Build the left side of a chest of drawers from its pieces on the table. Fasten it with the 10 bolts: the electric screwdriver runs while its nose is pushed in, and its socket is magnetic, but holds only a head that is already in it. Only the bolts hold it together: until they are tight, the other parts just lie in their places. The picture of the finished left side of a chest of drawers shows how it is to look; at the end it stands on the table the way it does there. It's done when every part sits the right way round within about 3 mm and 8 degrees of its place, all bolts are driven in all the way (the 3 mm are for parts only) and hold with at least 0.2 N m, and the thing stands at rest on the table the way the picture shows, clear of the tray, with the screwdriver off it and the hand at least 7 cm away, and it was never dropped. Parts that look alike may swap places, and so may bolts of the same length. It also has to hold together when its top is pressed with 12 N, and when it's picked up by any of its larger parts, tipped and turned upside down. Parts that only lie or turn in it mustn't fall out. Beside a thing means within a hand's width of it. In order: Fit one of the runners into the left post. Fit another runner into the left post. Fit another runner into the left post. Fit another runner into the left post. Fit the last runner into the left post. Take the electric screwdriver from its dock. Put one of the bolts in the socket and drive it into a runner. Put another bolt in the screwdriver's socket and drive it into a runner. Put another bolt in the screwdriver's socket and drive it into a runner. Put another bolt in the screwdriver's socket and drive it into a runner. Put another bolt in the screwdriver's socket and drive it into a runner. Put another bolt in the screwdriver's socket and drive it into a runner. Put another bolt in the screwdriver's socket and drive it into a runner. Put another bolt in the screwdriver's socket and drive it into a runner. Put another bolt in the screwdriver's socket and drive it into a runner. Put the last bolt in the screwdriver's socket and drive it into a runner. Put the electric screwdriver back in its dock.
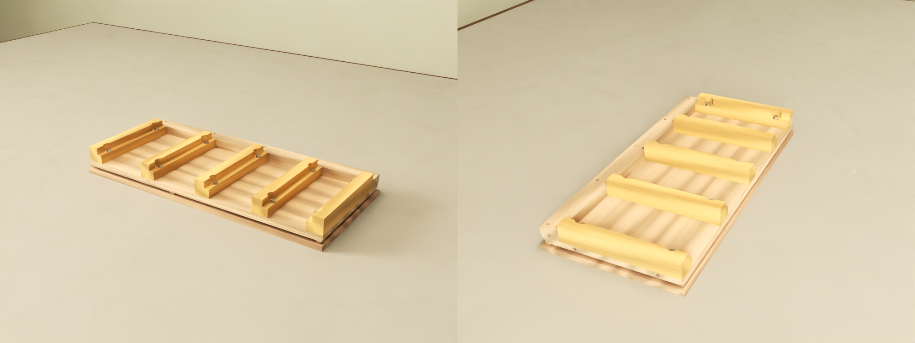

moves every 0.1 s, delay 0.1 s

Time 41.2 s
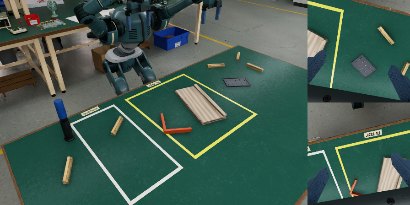C537 R480601550501600500578499562110e414580544 L582604589501600499578500563110e572584655

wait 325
B501498500
B502495500
B503492500
B503489500
B505486500
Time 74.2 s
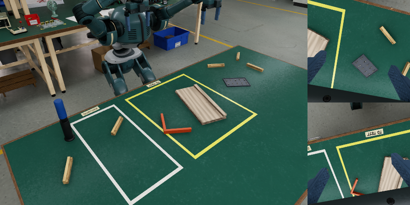C537 R479601548501600500578499562110e413580542 L580604587501600499578500563110e571584653

B506483500
B507480500
B508478500
B509475500
B510472500
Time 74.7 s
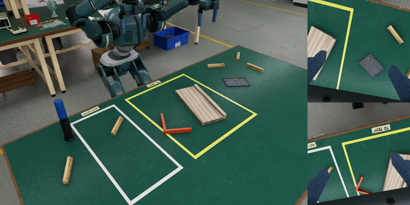C537 R472601537501600500578499562110e406580531 L573604576501600499578500563110e564584642

B510470500
B511469500
B512467500
B512466500
B512464500
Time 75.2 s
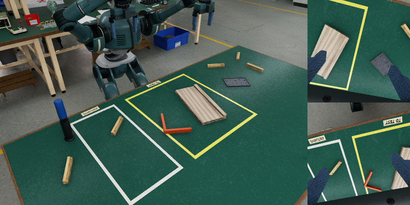C537 R462601521501600500578499562110e396580515 L563604560501600499578500563110e554584626

B513463501
B514462501
B514461500
B513461500
B513462500
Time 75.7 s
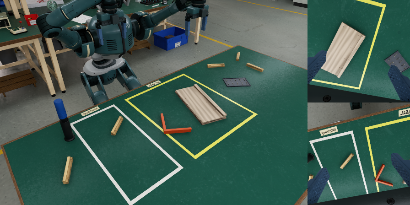C537 R451601504501600501578499562110e387580499 L552604543501600499578500563110e545584610

B513463500
B513463500
B513463500
B513465500
B512467500
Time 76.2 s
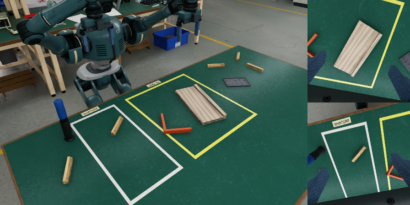C537 R438601483501600501578499562110e373580477 L540604523501600499578500563110e531584588

B511468500
B510469500
B510472500
B509474500
B508477500
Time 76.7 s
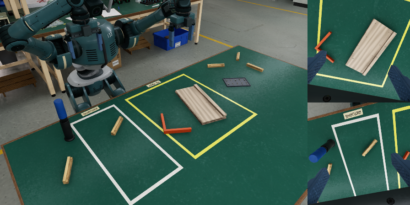C537 R429601469501600501578499562110e363580462 L530604508501600499578500563110e521584574

B507479500
B507482500
B506485500
B504488500
B503491500
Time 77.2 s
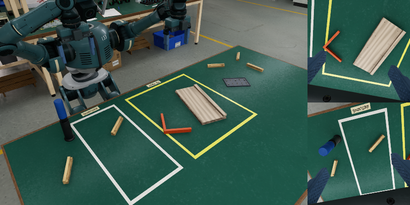C537 R424601460501600501578499562110e358580454 L525604499501600499578500563110e516584565

B502494500
hold
hold
hold
hold
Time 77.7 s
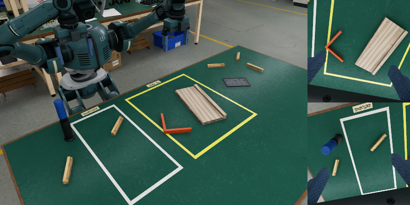C537 R423601459501600500578499562110e357580452 L524604498501600499578500563110e515584564

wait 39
R500501499500500500460
R499504496500501500460
R498509492500502500460e492500501
R497517485500504500460e487498503
R496524479500506500460e485502501
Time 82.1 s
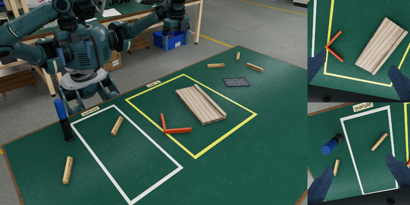C537 R422604456501600500580499561083e354580453 L524604498501600499578500563110e515584564

R495530473500507500463
R495534471500508500500
R495535471500508500500e489516492
R494534471500508500500
R494535470500508500500
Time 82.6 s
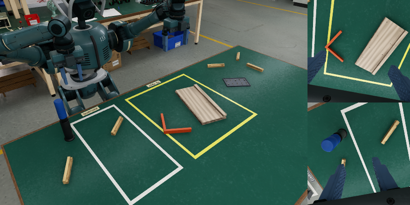C537 R420620443501600501587499550043e349586450 L524604498501600499578500563110e515584564

R494536470499508500500
R494538470499508500500
R495539471500507500500e495515495
R496540470500507500500
R496541469499508500500
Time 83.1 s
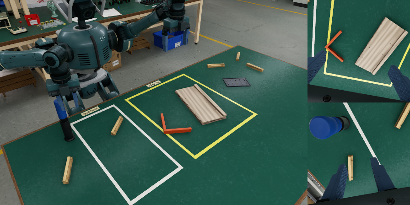C537 R416641427500600501593499536042e345596446 L524604498501600499578500563110e515584564

R496543469499508499500
R495543470500508499500
R494544471500508500500
R494544473499508500500
R495542477499506500500
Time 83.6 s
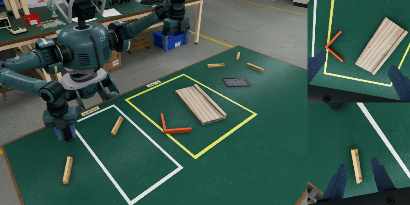C537 R413667408501600501598499520042e347608442 L524604498501600499578500563110e515584564

R496537482500505500500
R497530488
R498523494
R500514498499501500500
R501507500
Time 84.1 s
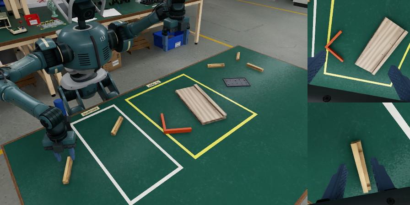C537 R411684401500600501599500514042e349615440 L524604498501600499578500563110e515584564

hold
hold
hold
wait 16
R500501499
R500504499
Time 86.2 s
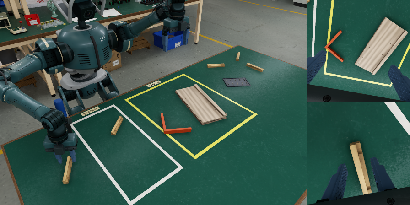C537 R411685401500600500599500513042e349615440 L524604498501600499578500563110e515584564

R500508500
R501512500500499499500
R501513499
R501511499
R501508500
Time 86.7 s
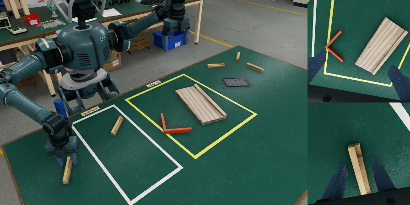C537 R411690401501600500599499514042e350617440 L524604498501600499578500563110e515584564

hold
hold
R500500500500500500460
R500500500500500500460
R500500500500500500460
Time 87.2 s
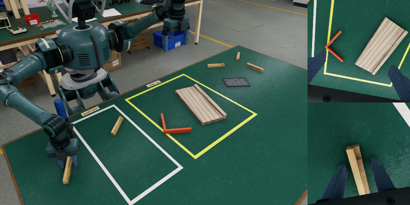C537 R411692401501600500599499514037e350618440 L524604498501600499578500563110e515584564

hold
hold
hold
hold
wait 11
R500499500 L500500500500500500460
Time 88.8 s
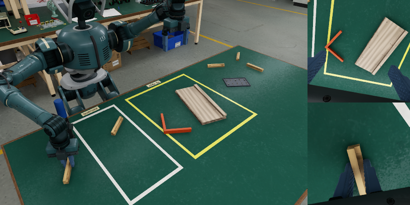C537 R411692401501600500599499514017e350618440 L524604498501600499578500563110e515584564

R500496500 L498503500497500500460
R500492500 L495506500493500501460e506501517
R500485501 L491511500487501503460
R501478502e498489502 L487516499482501504460e517513539
R506474507501499498500 L483522499477501505466
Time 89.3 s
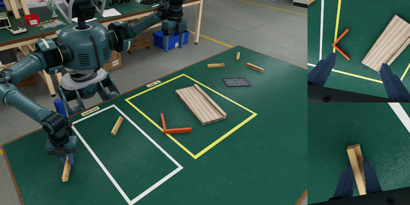C537 R412686401501600500599499514017e349615440 L521610498498598481578514561070e520588575

R512475514502497497500 L481527500473501506500
R519478522502495495500 L481532500472501506500
R527480530503494492500 L482535500472501505500
R530483536504493490500 L483534500475501505500
R532484539504492489500e501495501 L485529500479501504500
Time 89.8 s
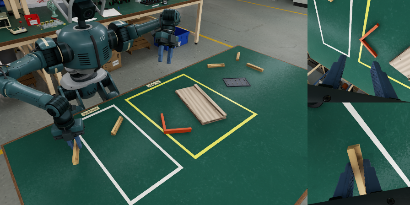C537 R422675412511599504597488522017e348612441 L511626498489579440576546546044e527604598

R534486539504492489500 L489522500485501503500
R535486539504492489500 L493514501491501502500
R535487538503492489500 L497506500496501501500
R535487538503493489500e510498499
R535487537503493488500
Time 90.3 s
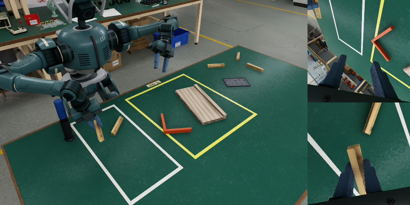C537 R443666436532594514587465536017e353610440 L507634498485565425575557534044e527615610

R535486536502493488500
R535486537502493488500e515498499
R535486539502492488500
R534486538501493488500
R534487538501494488500
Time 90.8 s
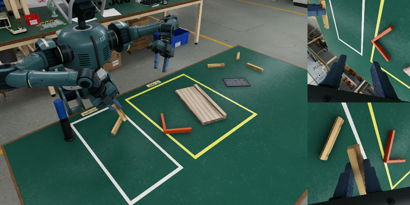C537 R461660455548585522573448545017e359610440 L507634498485565425575557534044e527615610

R533488538501493488500e521498500
R534488537501493487500
R534489538500494487500
R533491539500495487500
R533491539500495487500e528498506
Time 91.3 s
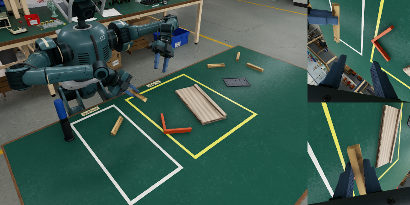C537 R481653476563572529552433552017e372609440 L507635498485565425575557534044e527614610

R533491537499495488500
R531491533499495488500
R527492528500496490500
R519494519500498493500
R511496511500499495500
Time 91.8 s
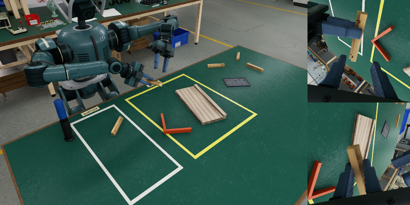C537 R498648494574557534532424557017e390609444 L507634498485565425575557534044e527615610

R505498504
hold
hold
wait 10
L499503496
L499506492
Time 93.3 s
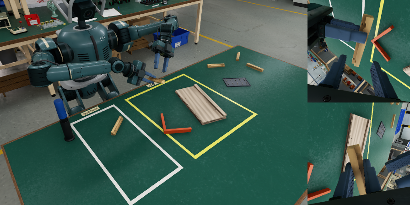C537 R500648495576555535530423557017e391609445 L507635498485565425575557534044e527615610

L498510487500499500500
L497513484
L497513484
L498511486
L498509490
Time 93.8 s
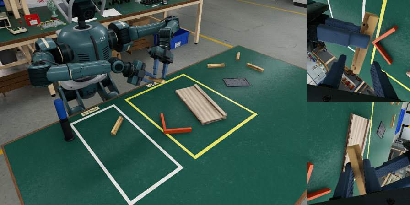C537 R500648495576555535530423557017e391609445 L506641491485565425574557535044e529614602

L499507492
L500504495
hold
hold
L500500501500500500460
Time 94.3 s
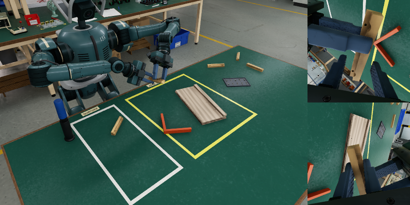C537 R500648495576555535530423557017e391609445 L505643488485565425575557535044e529615600

L500500500500500500460
L500500500500500500460
L500500500500500500466
hold
hold
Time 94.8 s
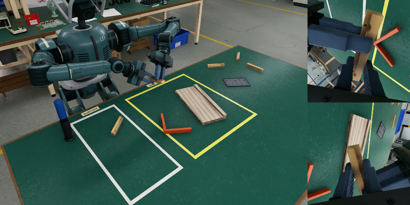C537 R500648495576555535530423557017e391609445 L505643488485565425575557535018e529615600

hold
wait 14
R500500500499500500518
hold
hold
hold
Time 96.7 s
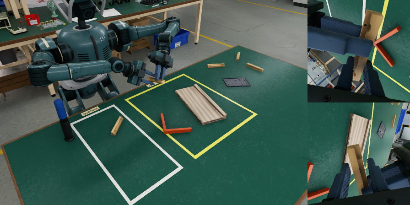C537 R500648495576556534530424557035e391609445 L505643488485565425575557535018e529615600

hold
R499499500
R497498499
R494496497 L502501502502498500500
R490493495 L506503505504496502500
R487490494 L515507510509491504500
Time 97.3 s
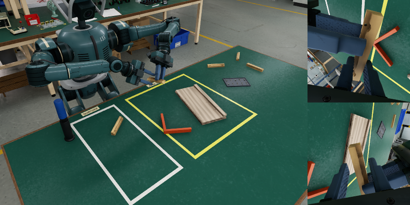C537 R497646494576556534530424557035e388608444 L507644489487567427573557539018e529614600

R485489493 L526512516514485506500
R485490493e483495496 L534516521518480507500
R486491494 L540519525521475507500
R490493496 L542521527522472506500e500491494
R494495497 L543522528521471504500
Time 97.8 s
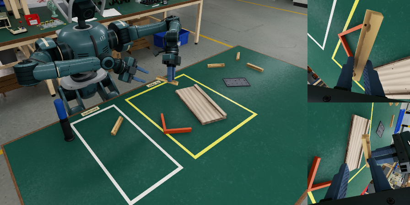C537 R490641491576556534530424557035e380607442 L523651499500586448546546576018e529613601

R496498498 L543523528520470502500
L542525529519469500500
L542527529518469498500
L541529529517470496500e501498484
L536530525515473495500
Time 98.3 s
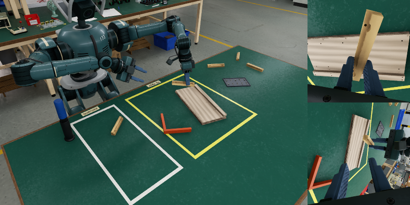C537 R488640490576556534530424557035e378606442 L546665514518598488492514599018e529611596

L529529519511478495500
L519528512507486496500
L510525506504493497500
L503519502
L501512500
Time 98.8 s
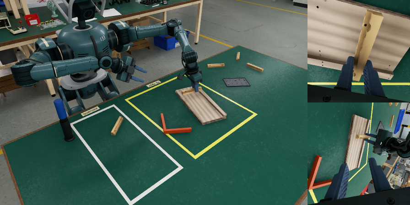C537 R489640490576556534530424557035e378607442 L557681521526596510463500593018e530614588

L500505500
hold
hold
hold
hold
L500500500
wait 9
L500501500
L500503500
L500505501
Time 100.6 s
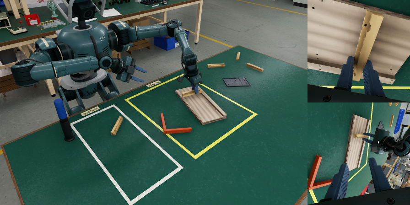C537 R488640490576556534530424557035e378607442 L557682521526596510464500593018e530615588

L500505501
L500504500
L501503500
L502503500
L502502501
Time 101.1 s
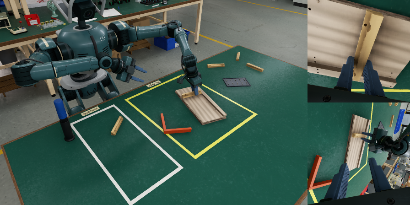C537 R488640490576556534530424557035e378607442 L557684521526596510464500593018e530616588

L502501500
L501501500
L500502500
hold
L500502500
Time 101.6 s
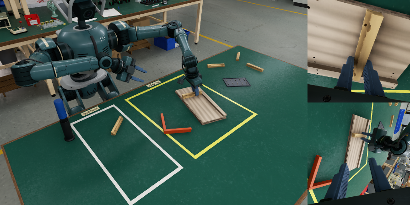C537 R488640490576556534530424557035e378607442 L558686521526596510464500593018e530616588

L500502500
L500502500
hold
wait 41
L500500500500500500515
hold
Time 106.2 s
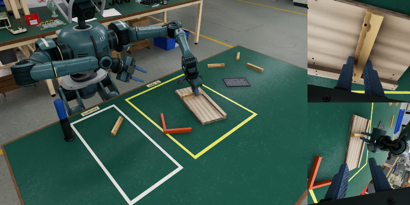C537 R488640490576556534530424557035e378607442 L558686521526596510464500593019e530616588

hold
hold
hold
L500498500
L500495500
L499489500
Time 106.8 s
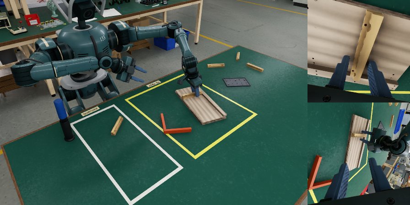C537 R489640490576556534530424557035e378607442 L558686521526596510464500593033e530616588

L499482500
L500478500
L500478500
L500483500
L500490500e499493500
